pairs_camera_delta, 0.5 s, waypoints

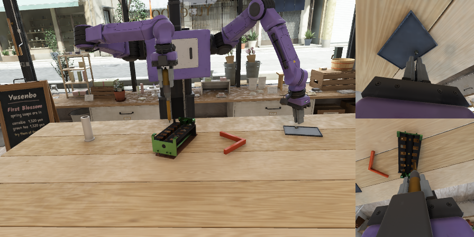R -44 -138 983, 6 94 34, -99 1 17, 30. L 554 7 1125, 27 87 41, -34 -31 89, 8. Base. Camera 475, -6 -94 -35

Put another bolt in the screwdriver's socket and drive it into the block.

R: position x=-1 y=+15 z=+7 grip=-30 | L: position x=+0 y=+0 z=+0 grip=+1 | base forward=+0 left=+0 turn_left=+0.0
